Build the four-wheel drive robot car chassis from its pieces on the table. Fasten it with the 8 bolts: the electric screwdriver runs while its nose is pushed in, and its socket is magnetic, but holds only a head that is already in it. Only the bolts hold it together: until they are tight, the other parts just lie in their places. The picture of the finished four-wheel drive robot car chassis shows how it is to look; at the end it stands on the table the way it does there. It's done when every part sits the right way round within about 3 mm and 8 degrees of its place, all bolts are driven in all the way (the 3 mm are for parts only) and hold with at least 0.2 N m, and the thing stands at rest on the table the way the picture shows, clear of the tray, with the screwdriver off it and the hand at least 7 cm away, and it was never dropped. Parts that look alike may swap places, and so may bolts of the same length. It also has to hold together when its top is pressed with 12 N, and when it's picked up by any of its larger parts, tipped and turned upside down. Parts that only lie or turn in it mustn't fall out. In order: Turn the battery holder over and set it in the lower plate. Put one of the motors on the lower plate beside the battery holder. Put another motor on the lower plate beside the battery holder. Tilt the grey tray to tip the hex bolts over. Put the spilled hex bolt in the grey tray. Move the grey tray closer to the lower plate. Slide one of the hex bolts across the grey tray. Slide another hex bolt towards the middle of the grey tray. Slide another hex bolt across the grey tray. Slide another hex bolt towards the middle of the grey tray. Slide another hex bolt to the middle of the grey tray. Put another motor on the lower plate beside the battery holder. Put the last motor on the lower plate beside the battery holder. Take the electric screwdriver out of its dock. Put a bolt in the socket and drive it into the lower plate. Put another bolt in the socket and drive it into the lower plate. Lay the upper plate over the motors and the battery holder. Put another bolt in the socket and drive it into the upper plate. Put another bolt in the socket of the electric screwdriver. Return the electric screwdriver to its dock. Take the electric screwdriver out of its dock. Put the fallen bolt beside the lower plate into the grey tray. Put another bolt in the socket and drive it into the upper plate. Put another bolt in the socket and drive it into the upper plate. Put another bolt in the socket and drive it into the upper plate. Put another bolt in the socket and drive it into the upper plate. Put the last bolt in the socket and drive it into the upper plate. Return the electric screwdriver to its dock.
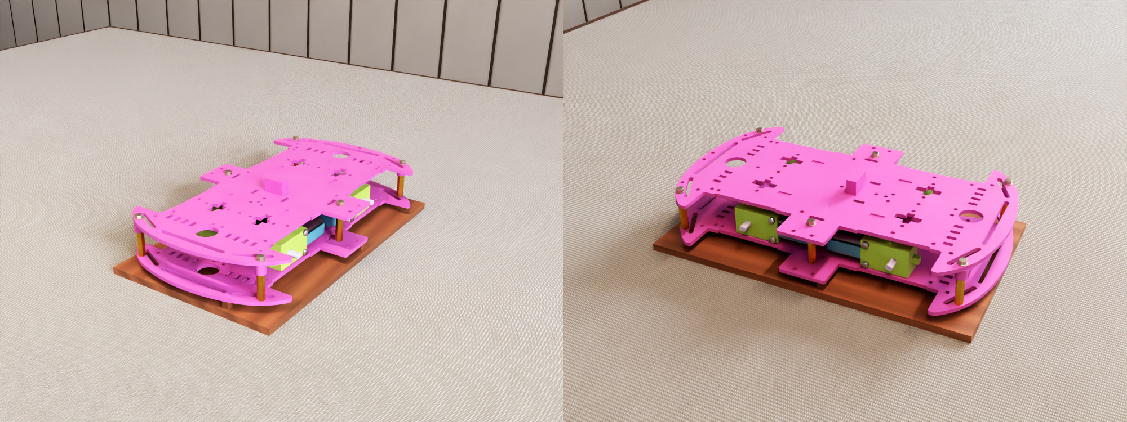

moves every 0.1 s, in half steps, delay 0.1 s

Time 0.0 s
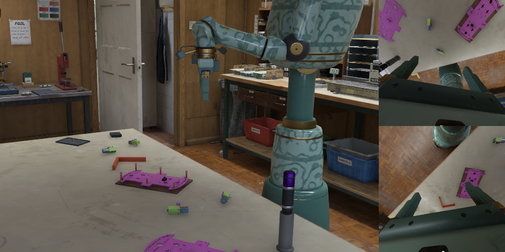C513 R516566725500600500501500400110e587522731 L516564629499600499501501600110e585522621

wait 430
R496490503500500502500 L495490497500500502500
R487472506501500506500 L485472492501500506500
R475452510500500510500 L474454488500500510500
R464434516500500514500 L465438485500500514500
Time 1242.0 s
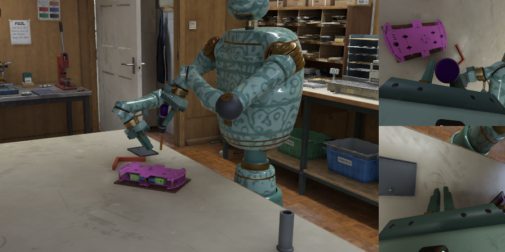C513 R457643755550586507576460449010e481588803 L475601698451587502439464570032e536573635

R478508578485446522500
R477508576485448522500
R477510576483446523500
R477508576485446522500
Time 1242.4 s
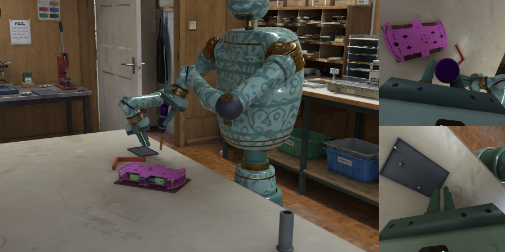C513 R451646775528595512596472495010e490590815 L475601698452587502439464571032e536573635

R477508574485446522500
R477506572483446523500
R478504570483446521500e558498550
R481502562487454518500
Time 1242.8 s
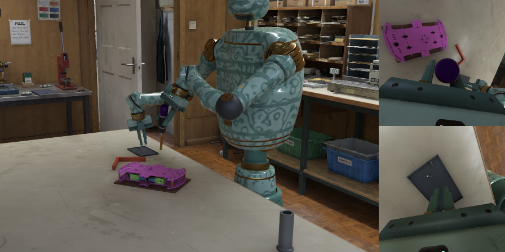C513 R446647791507599507592491537010e502590827 L475601698452587502439464571032e536573635

R487502547490464516500
R492500528496478511500
R498500510499492504500
hold
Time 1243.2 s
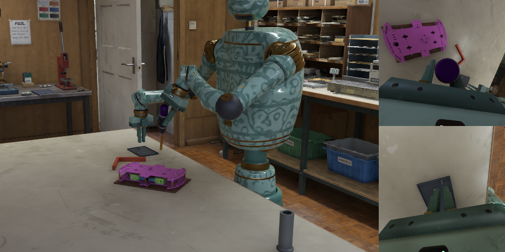C513 R444647797499600503585500553010e508589832 L475601698451587502439464571032e536573635

hold
hold
hold
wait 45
R502510502498500498500
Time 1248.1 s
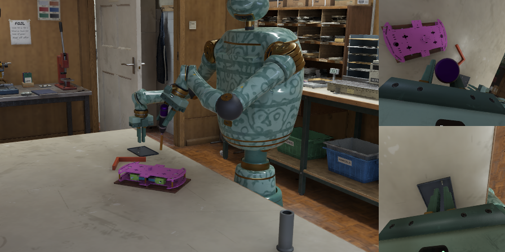C513 R444648797499600502585500553010e508589832 L475601698451587502439464571032e536573635

R503526504495500497500
R501530504496500499500
R500522502
R502516502498500500500
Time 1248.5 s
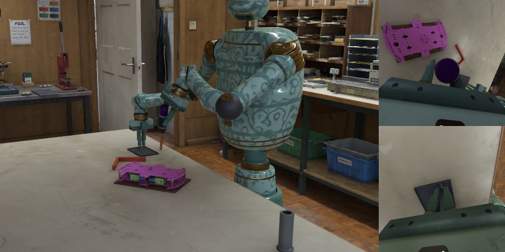C513 R444653798500600500585500553010e509591830 L475601698451587502439464571032e536573635

R502512500
R502508500
hold
hold
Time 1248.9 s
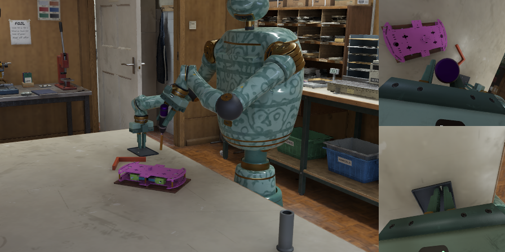C513 R444655798500600499585500553010e509591829 L475601698451587502439464571032e536573635

hold
hold
hold
hold
hold
R500500502
R500502500
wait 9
R502498500
R502496500500500500497
hold
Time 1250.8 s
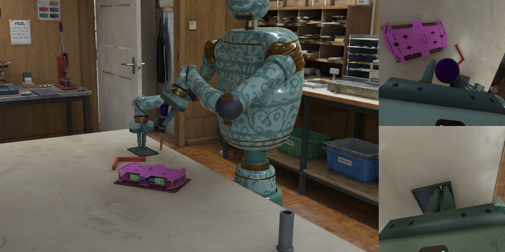C513 R444655798500600499585500553004e509591830 L475601698452587502439464571032e536573635

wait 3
R500498502
R499500504
R497500507
R499500504e501506496
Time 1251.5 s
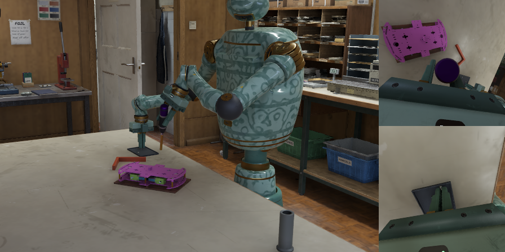C513 R444655799500600499585500553004e509591830 L475601698451587502439464571032e536573635

hold
R500500502
R500500502500500500497
hold
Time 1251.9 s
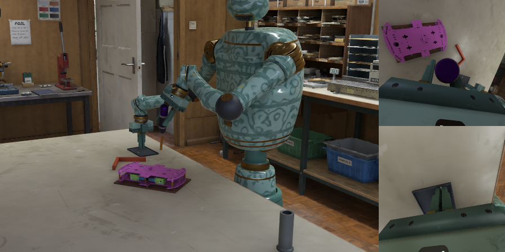C513 R444655799500600499585500553004e509592829 L475601698451587502439464571032e536573635

hold
R500494502
R500482502
R500470500502500500507
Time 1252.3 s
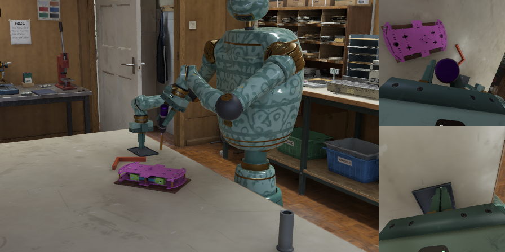C513 R444654799501600499585500553002e509591830 L475601698451587502439464571032e536573635

R502466498
R502468500500500500500
R500472502
R500482502
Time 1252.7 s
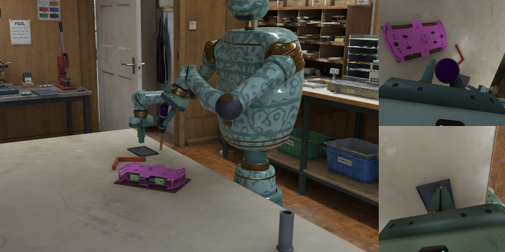C513 R444646799500600500585500553003e508588833 L475601698451587502439464571032e536573635

hold
hold
hold
R500498500
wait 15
R505500491498510498490
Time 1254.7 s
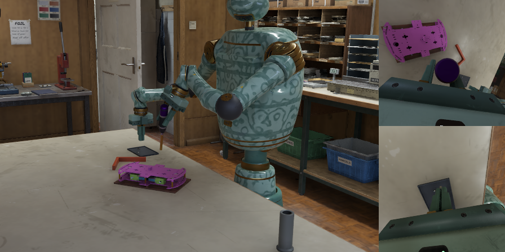C513 R444646799501600500585500553003e508587833 L475601698451587502439464571032e536573635

R510500474493530495500e500510488 L502502500
R514500459489546492500 L502504498
R515498455486554490500
R517496453484556488500
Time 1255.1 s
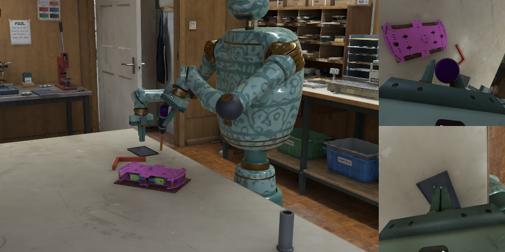C513 R446646792505600491597498524002e508589831 L475602698451587502439464571032e536573635

R519496451484556488500e506514487
R519498451486556488500
R517498451488556486500
R517496453487556484500
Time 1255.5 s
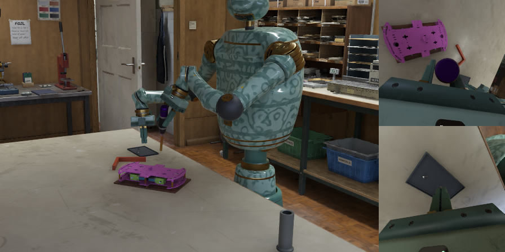C513 R450646781507597478597488481002e509592828 L476602698451587502439464571032e536573635

R517496453487556482500e508516487
R517498451489554479500
R516496449488554477500
R517494451488552476500
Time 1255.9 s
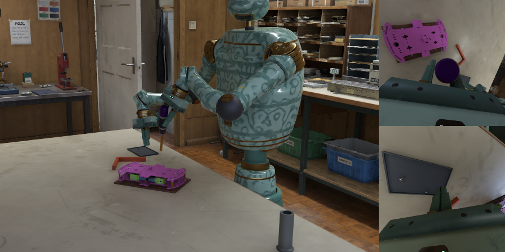C513 R454645771510594467581473448002e510595826 L476602698451587502439464571032e536573635

R517494453488552476500e508514485
R517496451490552473500
R518496449490552471500
R517494451489550469500
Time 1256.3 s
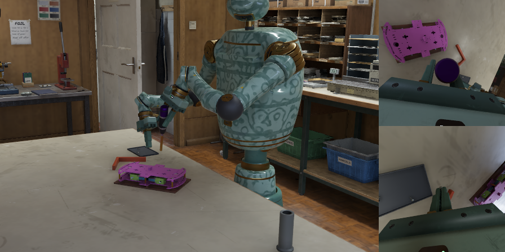C513 R458644759513588454542453422002e511598823 L475602698451587502439464571032e536573635

R517494453491550467500e509516480
R515496455491548465500
R517496455491546465500
R517496453492546463500
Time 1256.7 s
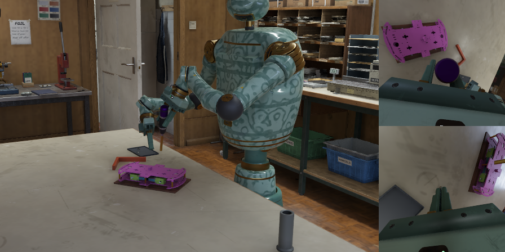C513 R462643749515581444503443418002e513601819 L476602698451587502439464571032e536573635

R517496453492546463500
R517496453492544461500e515516478
R519496453492542459500
R517496453494540458500
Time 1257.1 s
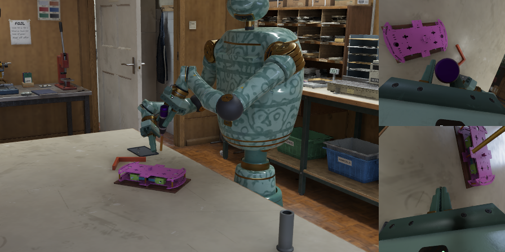C513 R466643737518572432453446430002e515604814 L475602698451587502439464571032e536573635

R517494453495540456500
R517494453495538454500
R517494453493536455500e512514472
R517494451493534453500
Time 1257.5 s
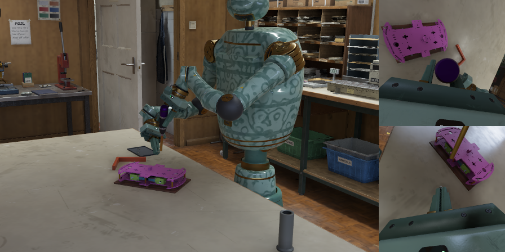C513 R469641726520562424420466451002e517606809 L475602698451587502439464571032e536573635

R517494451495534452500
R513494455495532456500
R513494464495528464500
R509496478497518478500
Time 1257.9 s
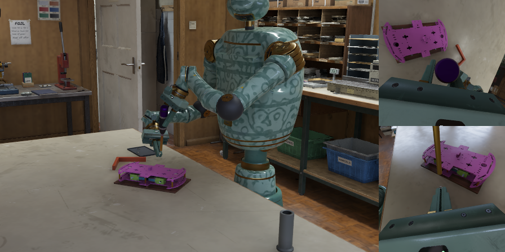C513 R472640716520552417404495474002e520609804 L475602698451587502439464571032e536573635

R505498491
R502500498500502498500
hold
R500498502
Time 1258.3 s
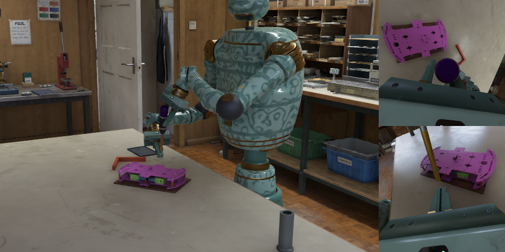C513 R473640715519550416403499477002e520609804 L475602698451587502439464571032e536573635

R500498502e503502495
hold
hold
hold
